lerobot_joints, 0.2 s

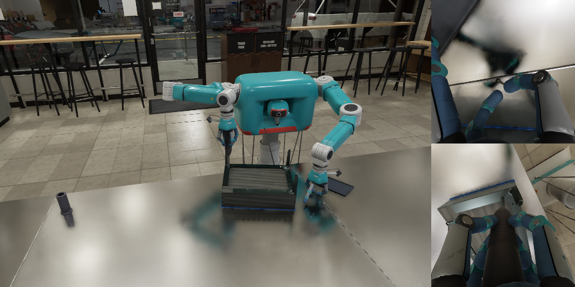R joints 75 90 -59 128 105 -88 -48, 352 -329 219, 1 3 -100, -25 97 2, 25, tips 0 -19 122, 18 0 122, 0 20 122, -19 0 122. L joints 83 16 -86 57 -91 74 94, 530 36 11, 0 0 -100, 81 59 0, 7, tips 0 10 111, 96 0 109, 0 -10 111, -95 0 110. Torso joints 390. Base. Camera 1484 -544 793, -89 12 -45, 15 99 -3
{"right_j1.pos": 74.9, "right_j2.pos": 90.1, "right_j3.pos": -59.3, "right_j4.pos": 128.4, "right_j5.pos": 104.6, "right_j6.pos": -88.2, "right_j7.pos": -47.9, "right_grip.pos": 20, "right_thumb_x.pos": 0.0, "right_thumb_y.pos": -19.1, "right_thumb_z.pos": 122.2, "right_index_x.pos": 18.4, "right_index_y.pos": 0.0, "right_index_z.pos": 122.0, "right_middle_x.pos": 0.0, "right_middle_y.pos": 19.5, "right_middle_z.pos": 122.1, "right_ring_x.pos": -19.3, "right_ring_y.pos": 0.0, "right_ring_z.pos": 121.9, "left_j1.pos": 82.9, "left_j2.pos": 16.0, "left_j3.pos": -85.5, "left_j4.pos": 57.2, "left_j5.pos": -91.1, "left_j6.pos": 74.1, "left_j7.pos": 93.6, "left_grip.pos": 5, "left_thumb_x.pos": 0.0, "left_thumb_y.pos": 10.4, "left_thumb_z.pos": 111.2, "left_index_x.pos": 96.1, "left_index_y.pos": 0.0, "left_index_z.pos": 108.6, "left_middle_x.pos": 0.0, "left_middle_y.pos": -9.9, "left_middle_z.pos": 111.2, "left_ring_x.pos": -95.0, "left_ring_y.pos": 0.0, "left_ring_z.pos": 109.7, "t1.pos": 389.9, "forward.pos": 0.0, "left.pos": 0.0, "turn_left.pos": 0.0}

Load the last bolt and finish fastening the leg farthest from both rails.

{"right_j1.pos": 74.2, "right_j2.pos": 89.9, "right_j3.pos": -59.7, "right_j4.pos": 128.5, "right_j5.pos": 104.1, "right_j6.pos": -87.6, "right_j7.pos": -48.1, "right_grip.pos": 8, "right_thumb_x.pos": 0.0, "right_thumb_y.pos": 5.9, "right_thumb_z.pos": 106.3, "right_index_x.pos": -15.6, "right_index_y.pos": 2.0, "right_index_z.pos": 98.0, "right_middle_x.pos": 2.0, "right_middle_y.pos": -15.5, "right_middle_z.pos": 97.1, "right_ring_x.pos": 15.7, "right_ring_y.pos": 1.0, "right_ring_z.pos": 95.9, "left_j1.pos": 81.9, "left_j2.pos": 15.1, "left_j3.pos": -86.0, "left_j4.pos": 55.8, "left_j5.pos": -91.6, "left_j6.pos": 73.1, "left_j7.pos": 93.1, "left_grip.pos": 6, "left_thumb_x.pos": 0.0, "left_thumb_y.pos": 10.3, "left_thumb_z.pos": 111.1, "left_index_x.pos": 95.2, "left_index_y.pos": 0.0, "left_index_z.pos": 109.3, "left_middle_x.pos": 0.0, "left_middle_y.pos": -10.2, "left_middle_z.pos": 111.4, "left_ring_x.pos": -96.7, "left_ring_y.pos": 0.0, "left_ring_z.pos": 108.3, "t1.pos": 389.6, "forward.pos": 0.1, "left.pos": 0.0, "turn_left.pos": 0.0}
